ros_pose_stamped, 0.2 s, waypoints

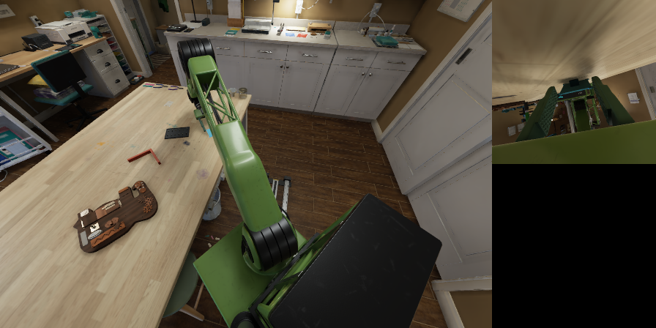R 792 -229 20, -81 17 -56, -20 -98 0, 61. Base. Camera -2 145 710, 48 -41 -78, -65 -76 0
pose: {position: {x: 0.7923, y: -0.2291, z: 0.0199}, orientation: {x: -0.877, y: 0.090, z: 0.469, w: 0.049}}
gripper: {position: 0.0612}
base: {forward: 0.0000, left: 0.0000, turn_left: 0.000}

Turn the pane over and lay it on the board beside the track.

pose: {position: {x: 0.7926, y: -0.2279, z: 0.0415}, orientation: {x: -0.880, y: 0.087, z: 0.466, w: 0.045}}
gripper: {position: 0.0579}
base: {forward: 0.0002, left: -0.0003, turn_left: -0.001}
